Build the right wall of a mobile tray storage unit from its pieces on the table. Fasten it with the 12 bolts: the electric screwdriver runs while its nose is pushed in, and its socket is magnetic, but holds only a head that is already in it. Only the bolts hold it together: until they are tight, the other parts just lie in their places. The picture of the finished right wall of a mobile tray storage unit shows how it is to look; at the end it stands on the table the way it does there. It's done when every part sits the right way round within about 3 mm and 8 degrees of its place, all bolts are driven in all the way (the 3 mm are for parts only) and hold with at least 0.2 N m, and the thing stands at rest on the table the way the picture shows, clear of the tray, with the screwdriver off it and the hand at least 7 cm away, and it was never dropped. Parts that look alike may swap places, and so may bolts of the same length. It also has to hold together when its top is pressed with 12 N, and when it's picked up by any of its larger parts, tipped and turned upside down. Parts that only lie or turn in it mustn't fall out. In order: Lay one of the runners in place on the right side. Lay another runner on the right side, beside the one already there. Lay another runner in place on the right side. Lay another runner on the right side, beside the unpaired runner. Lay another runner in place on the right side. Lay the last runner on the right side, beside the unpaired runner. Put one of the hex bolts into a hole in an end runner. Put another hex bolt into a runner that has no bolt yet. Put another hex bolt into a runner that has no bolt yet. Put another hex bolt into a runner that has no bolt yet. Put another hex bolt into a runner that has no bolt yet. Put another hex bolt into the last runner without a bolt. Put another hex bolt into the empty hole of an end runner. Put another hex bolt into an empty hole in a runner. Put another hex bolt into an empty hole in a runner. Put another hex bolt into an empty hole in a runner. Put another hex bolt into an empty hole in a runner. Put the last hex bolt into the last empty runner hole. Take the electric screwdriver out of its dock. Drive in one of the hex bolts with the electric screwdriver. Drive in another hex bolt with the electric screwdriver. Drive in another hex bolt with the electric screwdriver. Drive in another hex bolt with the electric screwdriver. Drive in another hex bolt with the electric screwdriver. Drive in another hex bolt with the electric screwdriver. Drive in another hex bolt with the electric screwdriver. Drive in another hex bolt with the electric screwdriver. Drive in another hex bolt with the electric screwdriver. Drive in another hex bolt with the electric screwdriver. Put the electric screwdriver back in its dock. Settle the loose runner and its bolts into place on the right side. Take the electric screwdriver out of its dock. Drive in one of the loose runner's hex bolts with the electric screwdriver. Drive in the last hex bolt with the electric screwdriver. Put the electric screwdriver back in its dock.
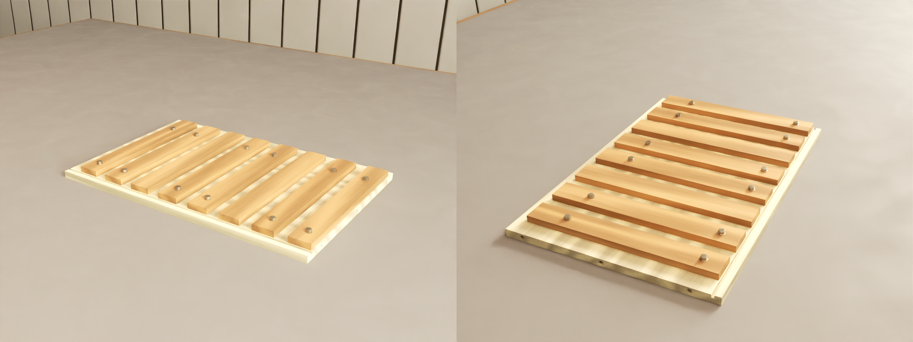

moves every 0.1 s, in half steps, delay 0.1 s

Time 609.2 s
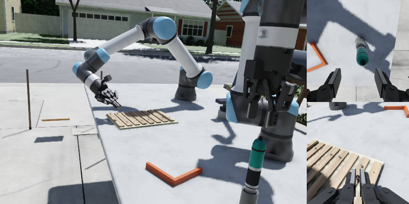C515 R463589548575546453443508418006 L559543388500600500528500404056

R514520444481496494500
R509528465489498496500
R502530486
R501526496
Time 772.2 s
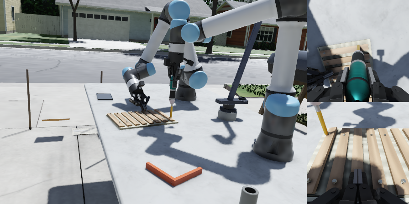C515 R494602587538552424411500455000 L527563567501600501529501404030

L488476525
L456484545500500500500
L437492559
L431496564
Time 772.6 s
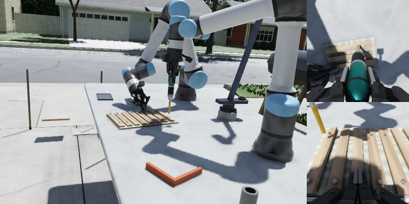C515 R494602587538552424411500455000 L524558572499600500529500404030

L435500559
L443500553
L452500543
L461500536
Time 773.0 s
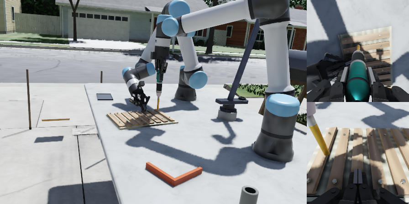C515 R494602587538552424411500455000 L510558585500600500529500404030

L471500526
L479500519
L491502510
L497504503
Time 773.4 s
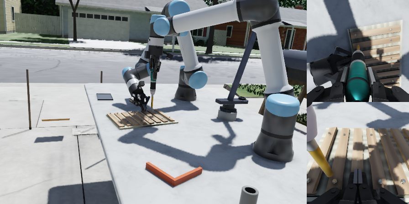C515 R494602587538552424411500455000 L503558591500600500529500404030

hold
hold
L500498500
hold
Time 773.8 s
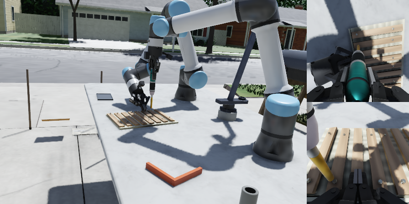C515 R494602587538552424411500455000 L503559592499600500529501404030

hold
hold
hold
hold
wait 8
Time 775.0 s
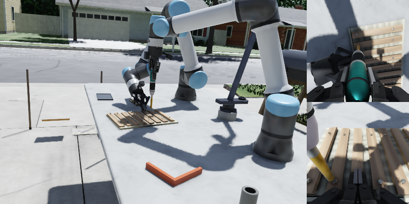C515 R494602587538552424411500455000 L503559592499600500529501404030

hold
hold
hold
hold
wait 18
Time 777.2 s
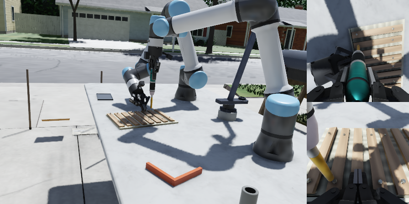C515 R494602587538552424411500455000 L503559592499600500529501404030

hold
hold
hold
hold
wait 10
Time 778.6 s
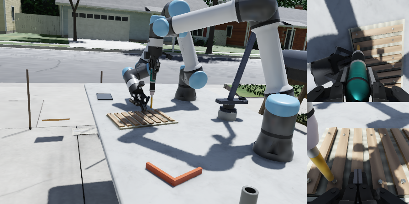C515 R494602587538552424411500455000 L503559592499600500529501404030

hold
hold
hold
hold
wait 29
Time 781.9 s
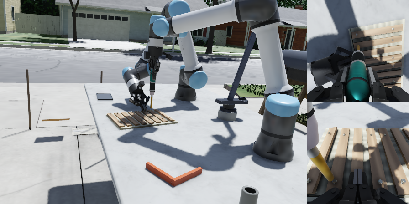C515 R494602587538552424411500455000 L503559592499600500529501404030

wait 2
L498502499
L494508498
L494512498
L496514499
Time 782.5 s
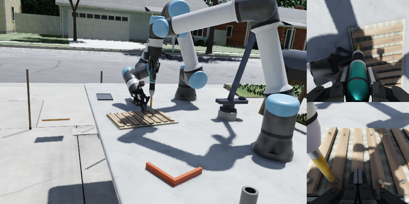C515 R494602587538552424411500455000 L502560591499600500529501404030

L498514499
L500514500
L500516500
L500514500
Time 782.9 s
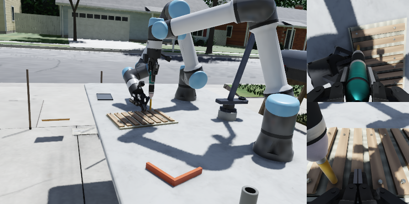C515 R494602587538552424411500455000 L502562591500600501529501404030

hold
L499516497
hold
hold
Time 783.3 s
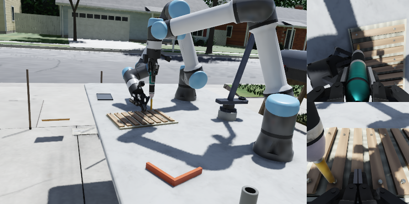C515 R494602587538552424411500455000 L502562591501600500529500404029

hold
hold
hold
hold
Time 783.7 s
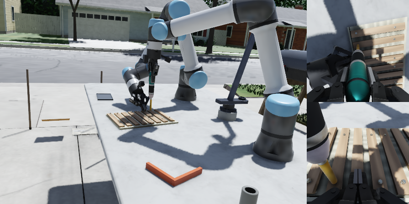C515 R494602587538552424411500455000 L501563591499600500529500404029

L502512501
hold
hold
L503512503
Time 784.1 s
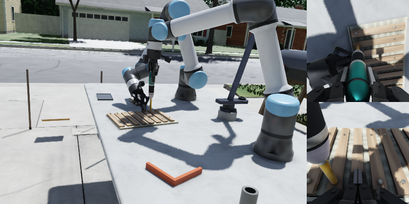C515 R494602587538552424411500455000 L501563591499600500529500404029

L503514503
hold
L502512501
hold
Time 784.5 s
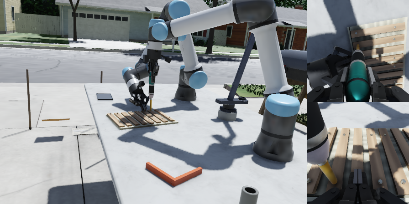C515 R494602587538552424411500455000 L502563591499600499529500404029

L502512501
L502514501
hold
hold
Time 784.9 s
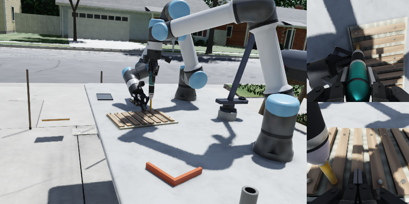C515 R494602587538552424411500455000 L502563591499600499529500404029

hold
hold
hold
hold
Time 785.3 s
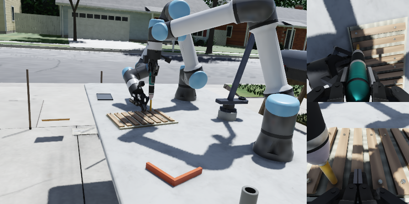C515 R494602587538552424411500455000 L502564591499600500529500404029

hold
hold
hold
L504514501
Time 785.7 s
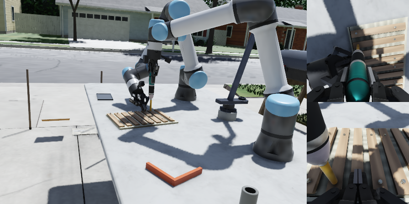C515 R494602587538552424411500455000 L502564591499600500529500404029

hold
hold
hold
hold
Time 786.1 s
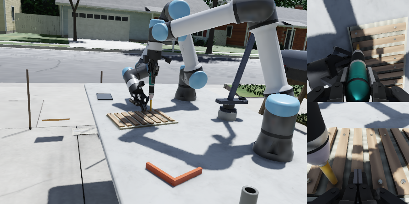C515 R494602587538552424411500455000 L502564591499600499529500404029

hold
hold
hold
L502514501
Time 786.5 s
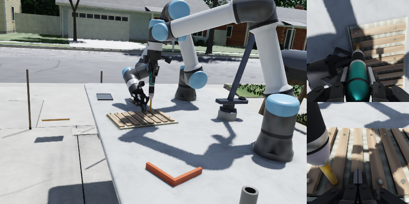C515 R494602587538552424411500455000 L502564591499600499529500404029

hold
hold
hold
hold
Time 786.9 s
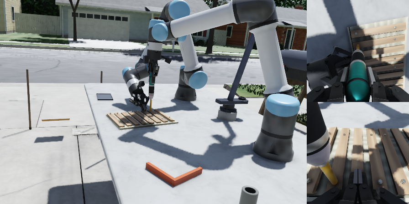C515 R494602587538552424411500455000 L502564591499600500529500404029

hold
hold
L502514501
hold
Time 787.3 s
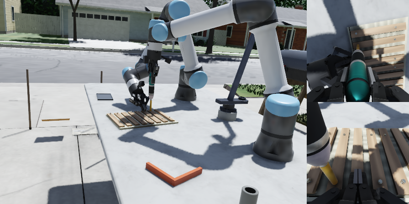C515 R494602587538552424411500455000 L502564591499600500529500404029

hold
hold
hold
hold
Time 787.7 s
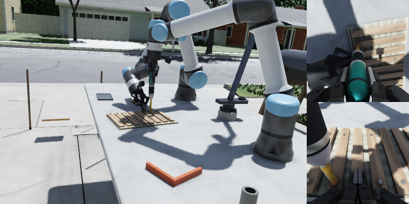C515 R494602587538552424411500455000 L502564591499600500529500404029

hold
hold
hold
hold
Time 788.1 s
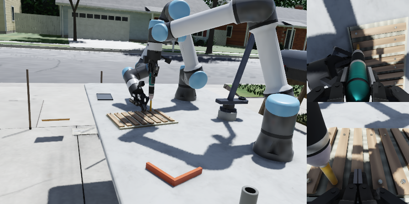C515 R494602587538552424411500455000 L502564591499600500529500404029

hold
hold
L502510501
L501504503
L501498503
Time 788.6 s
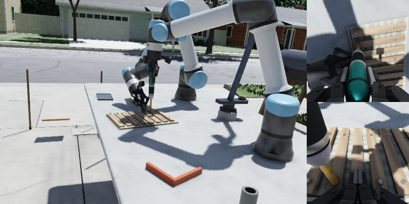C515 R494602587538552424411500455000 L502564591499600500529500404029

L502492501
L502488501
L502480501
L501474496
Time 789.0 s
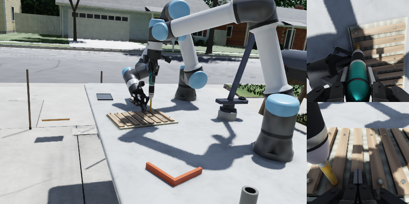C515 R494602587538552424411500455000 L502563591499600500529500404029

L498478480
L495484458
L491488430499500502500
L480494431497500503500
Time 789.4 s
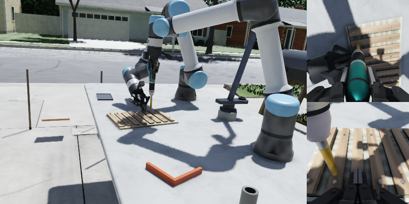C515 R494602587538552424411500455000 L501559587499600501529501404029

L459500466
R502512501 L444504503
L447504521
L459502524
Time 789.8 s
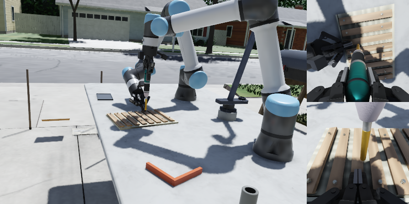C515 R494602587538552424411500455000 L493559579498600499529500404029

L469500519
L477500512
L487500506
L494500504
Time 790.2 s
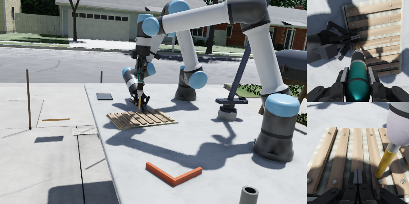C515 R494602587538552424411500455000 L486559583498600499529500404029

hold
hold
hold
hold
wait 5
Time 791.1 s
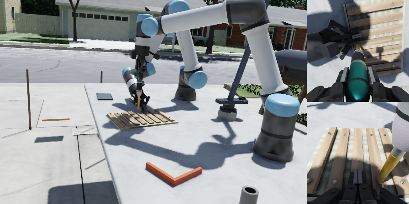C515 R494602587538552424411500455000 L486559583498600499529500404029

hold
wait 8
L498502499
L494508498
L494512498
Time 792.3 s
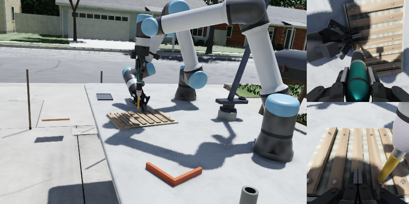C515 R494602587538552424411500455000 L485560583498600499529500404029

L498512499
L500510500
L500512500
L500516500
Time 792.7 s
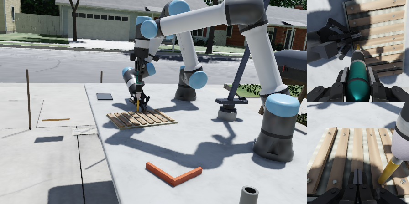C515 R494602587538552424411500455000 L485562583498600499529500404029

L500514500
L500512500
hold
L501516498
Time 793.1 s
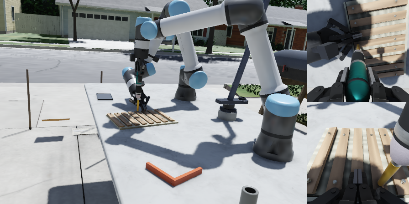C515 R494602587538552424411500455000 L485563583498600500529501404029

hold
hold
L501514498502500501500
hold
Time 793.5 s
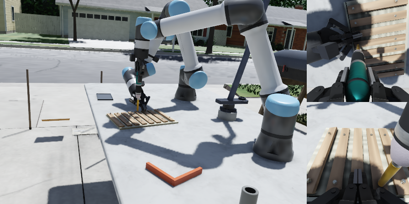C515 R494602587538552424411500455000 L485563584498600501529501404029

hold
hold
L501512503
hold
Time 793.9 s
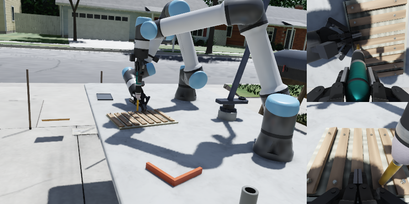C515 R494602587538552424411500455000 L484563583497600500529501404029

L499514496
hold
hold
L502512501
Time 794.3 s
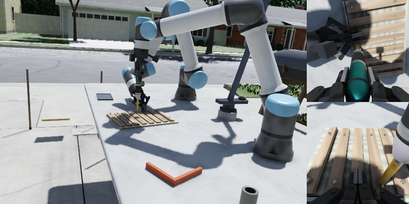C515 R494602587538552424411500455000 L484563583497600500529501404029

hold
L499514497
hold
L499512502
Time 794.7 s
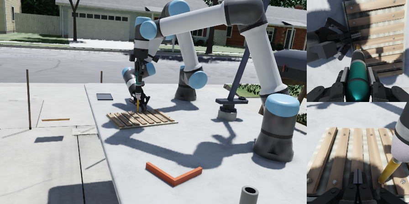C515 R494602587538552424411500455000 L484563583498600499529500404029

L503512499
hold
L498514499
hold
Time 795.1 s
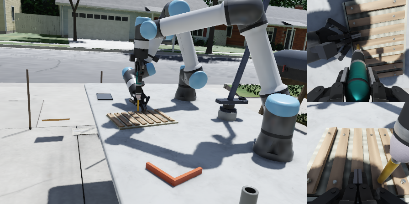C515 R494602587538552424411500455000 L484563583498600499529500404029

L500512500
hold
hold
L500514500
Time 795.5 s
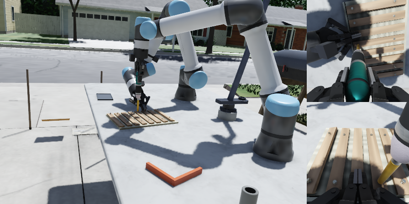C515 R494602587538552424411500455000 L484563583498600499529500404029

hold
L500510500
L500512500
hold
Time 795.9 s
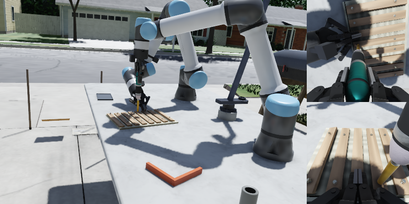C515 R494602587538552424411500455000 L484563583498600500529500404029

L500512500
hold
L500514500
hold
